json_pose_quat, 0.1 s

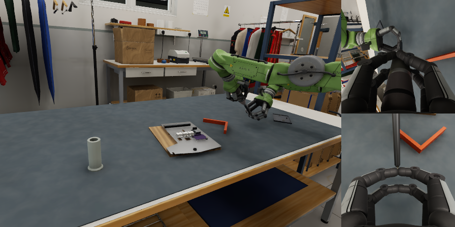R 556 64 57, -1 70 -72, 100 1 0, 0, tips 18 -6 130, 18 6 130, -18 5 129, -18 -5 129. L 554 174 179, 9 -74 -67, -1 67 -74, 0, tips 22 3 141, 18 -9 143, -18 -8 143, -18 18 146. Base. Camera -129 990 404, 81 -50 -31, -51 -86 6
{"right": {"position": [0.556, 0.064, 0.057], "rotation": [0.267, -0.652, -0.659, -0.264], "gripper": 0.000, "thumb": [0.018, -0.006, 0.130], "index": [0.018, 0.006, 0.130], "middle": [-0.018, 0.005, 0.129], "ring": [-0.018, -0.005, 0.129]}, "left": {"position": [0.554, 0.174, 0.179], "rotation": [0.041, -0.024, 0.912, -0.406], "gripper": 0.000, "thumb": [0.022, 0.003, 0.141], "index": [0.018, -0.009, 0.143], "middle": [-0.018, -0.008, 0.143], "ring": [-0.018, 0.018, 0.146]}, "base": [0.000, 0.000, 0.000]}

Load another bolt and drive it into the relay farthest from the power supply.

{"right": {"position": [0.556, 0.068, 0.060], "rotation": [0.267, -0.651, -0.659, -0.265], "thumb": [0.018, 0.005, 0.123], "index": [0.018, -0.013, 0.115], "middle": [-0.018, -0.010, 0.118], "ring": [-0.018, 0.011, 0.117]}, "left": {"position": [0.554, 0.173, 0.179], "thumb": [0.018, -0.003, 0.137], "index": [0.018, 0.012, 0.131], "middle": [-0.018, 0.012, 0.131], "ring": [-0.018, -0.011, 0.131]}}
